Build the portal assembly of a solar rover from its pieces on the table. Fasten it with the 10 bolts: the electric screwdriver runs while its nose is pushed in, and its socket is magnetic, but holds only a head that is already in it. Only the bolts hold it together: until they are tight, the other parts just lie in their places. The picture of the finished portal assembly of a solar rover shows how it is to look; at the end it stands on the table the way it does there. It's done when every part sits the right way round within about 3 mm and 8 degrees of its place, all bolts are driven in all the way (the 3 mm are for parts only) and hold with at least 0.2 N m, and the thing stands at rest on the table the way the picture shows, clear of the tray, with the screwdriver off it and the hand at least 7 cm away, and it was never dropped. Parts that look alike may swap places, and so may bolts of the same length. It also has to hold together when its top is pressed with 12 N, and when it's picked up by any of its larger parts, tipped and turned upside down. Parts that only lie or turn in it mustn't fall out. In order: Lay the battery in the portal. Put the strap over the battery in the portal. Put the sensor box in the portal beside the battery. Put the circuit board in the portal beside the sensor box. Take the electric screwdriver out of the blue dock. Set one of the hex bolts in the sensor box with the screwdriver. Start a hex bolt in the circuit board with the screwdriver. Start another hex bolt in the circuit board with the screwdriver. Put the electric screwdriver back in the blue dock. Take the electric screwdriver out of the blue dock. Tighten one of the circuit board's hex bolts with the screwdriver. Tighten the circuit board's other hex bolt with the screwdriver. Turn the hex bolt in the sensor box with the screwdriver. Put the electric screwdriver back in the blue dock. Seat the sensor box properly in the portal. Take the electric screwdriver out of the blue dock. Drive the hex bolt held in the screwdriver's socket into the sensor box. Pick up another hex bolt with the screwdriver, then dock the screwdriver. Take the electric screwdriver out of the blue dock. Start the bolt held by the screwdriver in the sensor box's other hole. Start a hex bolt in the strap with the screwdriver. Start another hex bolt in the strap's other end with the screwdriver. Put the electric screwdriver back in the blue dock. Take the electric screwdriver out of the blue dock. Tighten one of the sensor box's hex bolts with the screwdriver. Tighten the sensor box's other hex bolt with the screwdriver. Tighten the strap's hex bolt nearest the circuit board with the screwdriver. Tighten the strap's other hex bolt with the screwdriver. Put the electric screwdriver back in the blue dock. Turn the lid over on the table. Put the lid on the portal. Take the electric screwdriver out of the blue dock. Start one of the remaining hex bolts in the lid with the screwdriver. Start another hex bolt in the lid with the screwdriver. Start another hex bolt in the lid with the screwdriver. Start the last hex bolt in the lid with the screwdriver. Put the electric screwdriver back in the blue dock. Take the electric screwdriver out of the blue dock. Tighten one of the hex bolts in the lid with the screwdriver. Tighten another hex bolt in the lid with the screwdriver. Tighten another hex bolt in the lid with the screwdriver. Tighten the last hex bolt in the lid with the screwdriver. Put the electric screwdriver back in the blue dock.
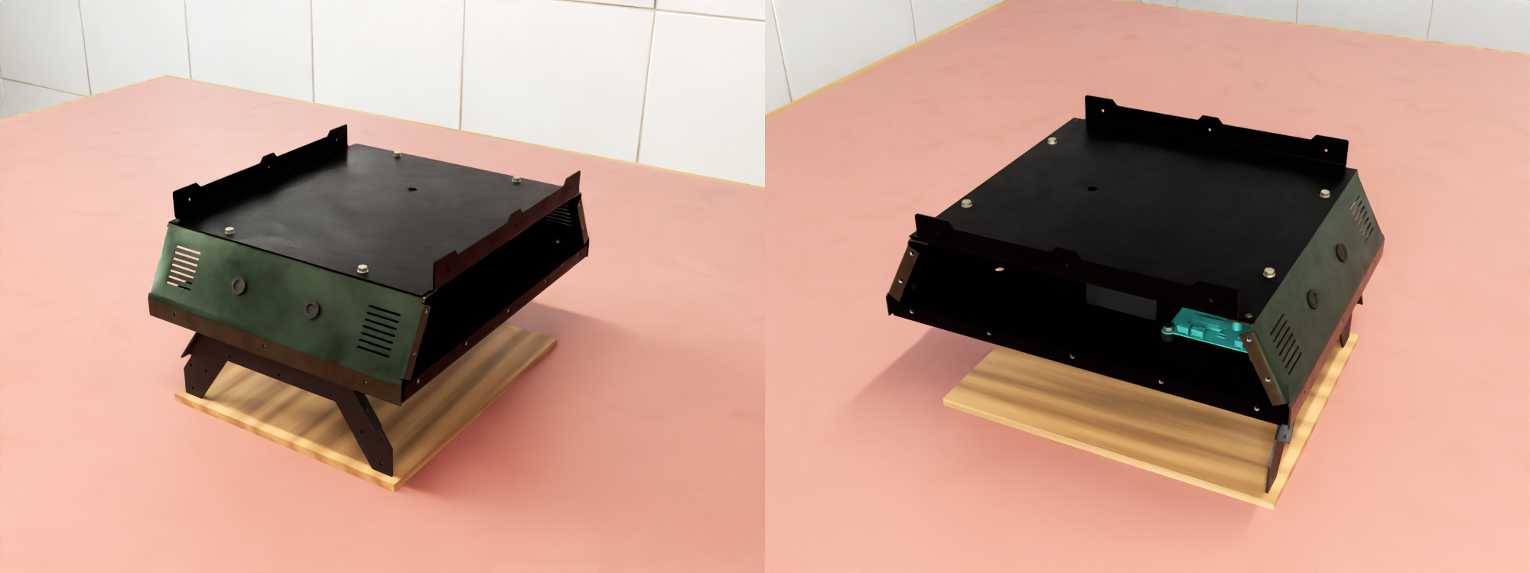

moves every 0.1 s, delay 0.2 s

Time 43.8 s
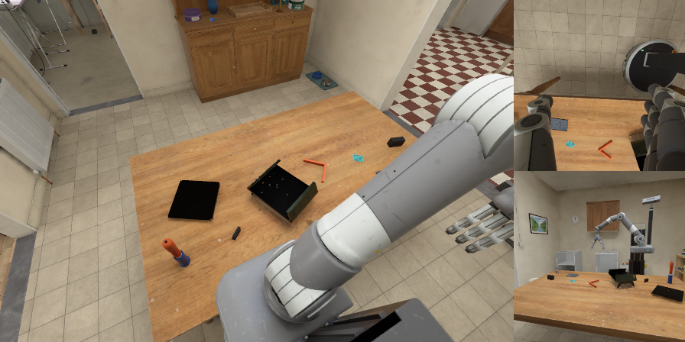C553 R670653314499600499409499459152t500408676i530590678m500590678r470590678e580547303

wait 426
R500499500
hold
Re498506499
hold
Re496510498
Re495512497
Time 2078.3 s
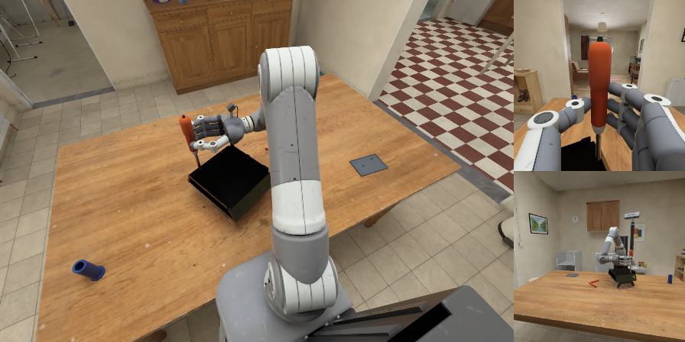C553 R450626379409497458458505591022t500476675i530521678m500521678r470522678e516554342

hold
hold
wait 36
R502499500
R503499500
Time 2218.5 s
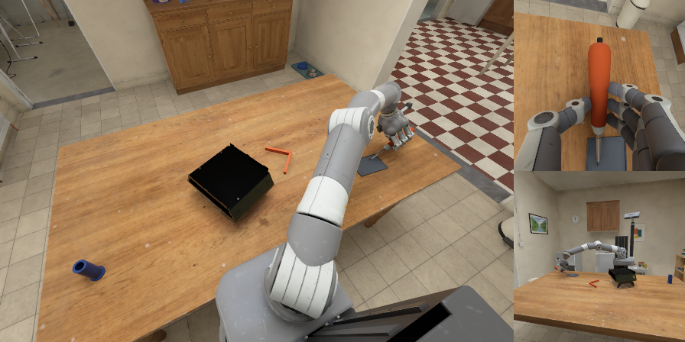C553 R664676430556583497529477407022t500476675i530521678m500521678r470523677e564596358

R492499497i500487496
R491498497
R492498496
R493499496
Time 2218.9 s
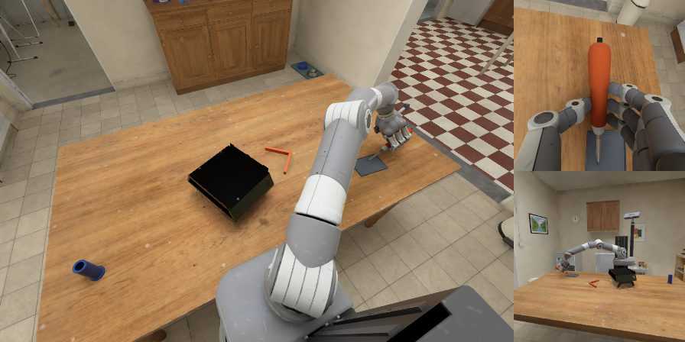C553 R661676428556583497529477407022t500476675i530521678m500521678r470523677e560591359

R492500496e496491498
R492499497i500487495
R492498496
R491499496
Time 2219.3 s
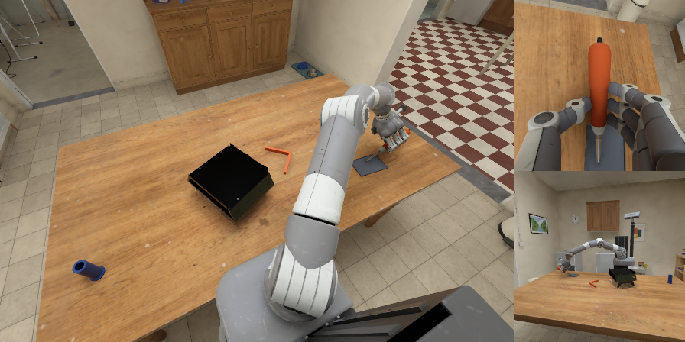C553 R657676426556583497529477407022t500476675i530521678m500521678r470523677e557587358

R492499495
R493499494
R493499495
R492498496
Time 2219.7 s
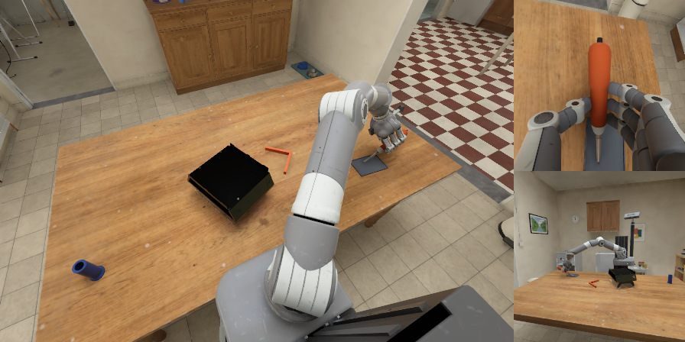C553 R654676425556583497529477407022t500476675i530521678m500521678r470523677e554583357

R492498496
R492499496
R492499497
R492499497
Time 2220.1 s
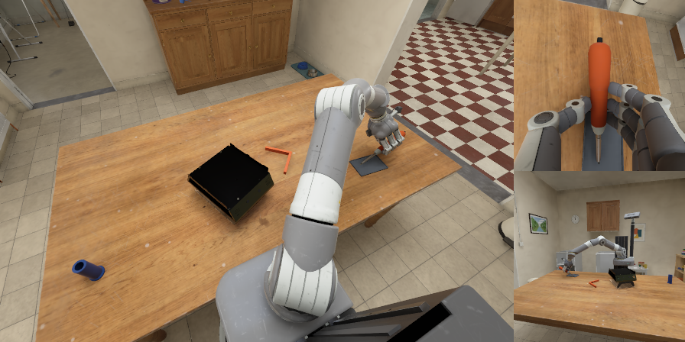C553 R651676423556583497529477407022t500476675i530521678m500521678r470523677e551580357

R493499496500501500500
R493499495
R493499494500502499500
R494499493500503499500
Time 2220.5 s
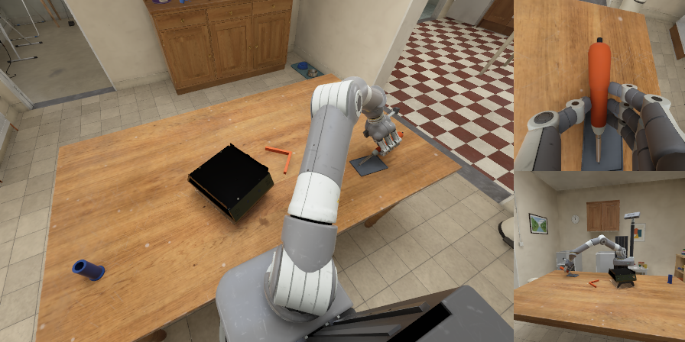C553 R647676421556583497529477407022t500476675i530521678m500521678r470523677e549578357

R495500494500503500500
R496500496r500488497
R497500498
hold
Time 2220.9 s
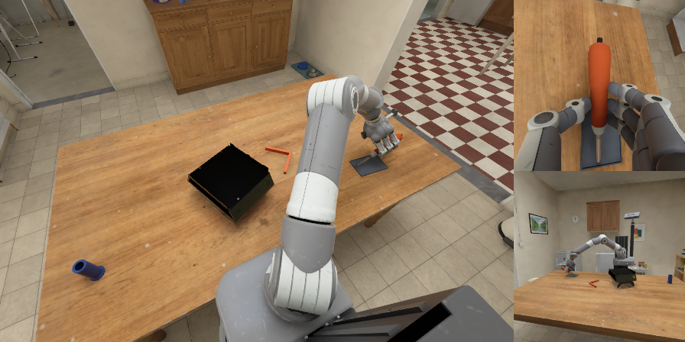C553 R645676418556583495525477406022t500476675i530521678m500521678r470523677e546576357

R498501499
hold
R499500500
R502498501
R506496501r500488496
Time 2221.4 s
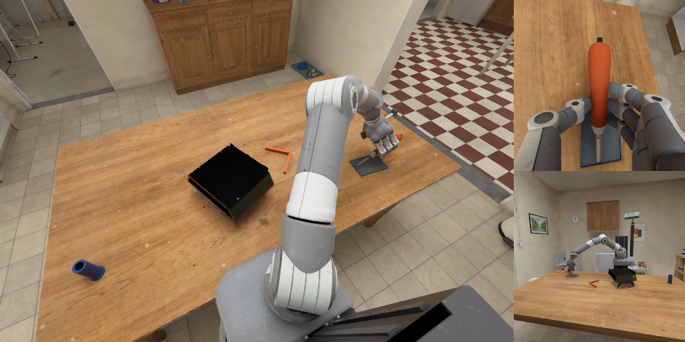C553 R644676418556583495525477406022t500476675i530521678m500521678r470523678e545576356

R510493501
R510492498
R507494493
R504496492
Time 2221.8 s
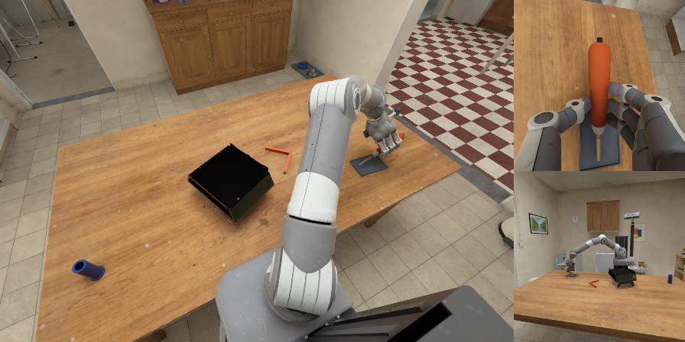C553 R647674418556583494525477406022t500476675i530521678m500521678r470523678e547576356

R502498495
hold
hold
hold
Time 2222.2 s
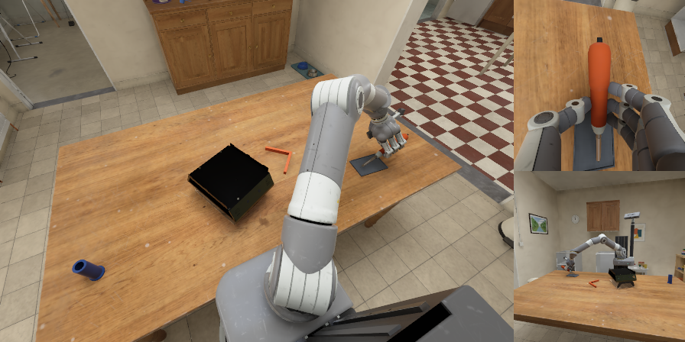C553 R649673416556583495525477406022t500476675i530521678m500521678r470523678e548575355

hold
hold
hold
hold
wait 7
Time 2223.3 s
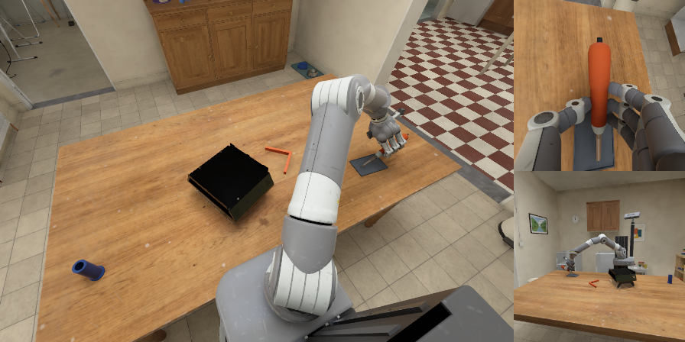C553 R649673416556583495525477406022t500476675i530521678m500521678r470523678e548575355

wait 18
Rr500487496
hold
hold
hold
hold
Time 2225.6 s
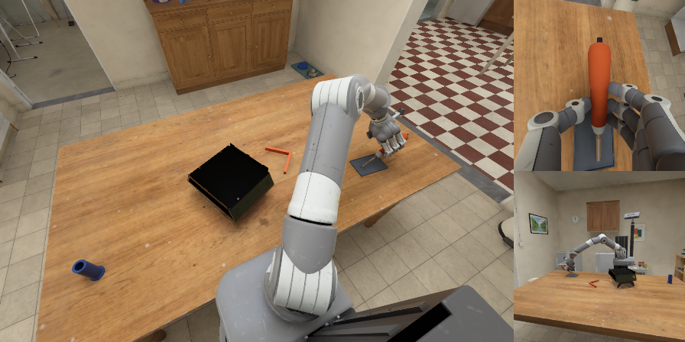C553 R649673416556583495525477406022t500476675i530521678m500521678r470523678e548575355

hold
hold
hold
hold
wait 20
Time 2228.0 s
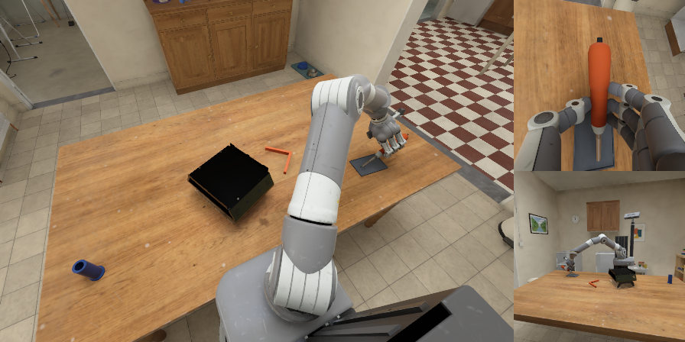C553 R649673416556583495525477406022t500476675i530521678m500521678r470523678e548575355

hold
hold
hold
hold
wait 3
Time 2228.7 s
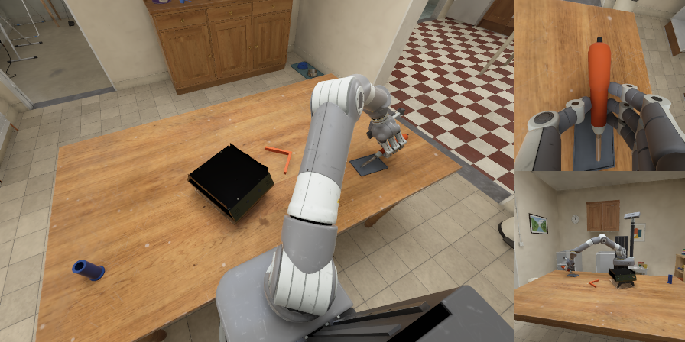C553 R649673416556583495525477406022t500476675i530521678m500521678r470523678e548575355

hold
hold
hold
hold
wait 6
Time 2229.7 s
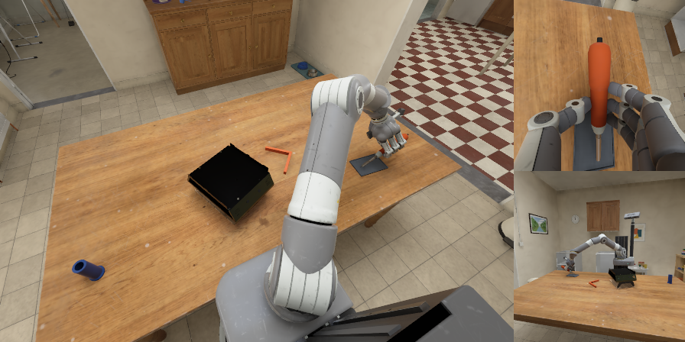C553 R649673416556583495525477406022t500476675i530521678m500521678r470523678e548575355

hold
hold
Rr500487495
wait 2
Rm500487496
Rr500487496
